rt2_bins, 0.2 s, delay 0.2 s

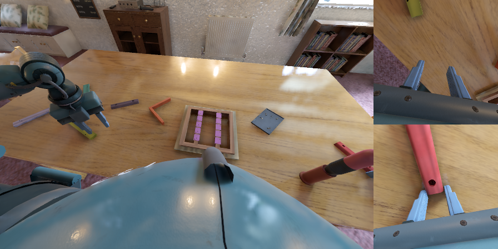R 363 -654 12, 0 0 -100, 50 -86 0, 34. L 301 369 132, 0 0 -100, 66 -75 0, 46. Base. Camera 102 13 486, 59 11 -80, 18 -98 0

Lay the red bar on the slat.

0 128 128 130 128 128 128 255 128 128 128 128 128 128 149 128 128 128
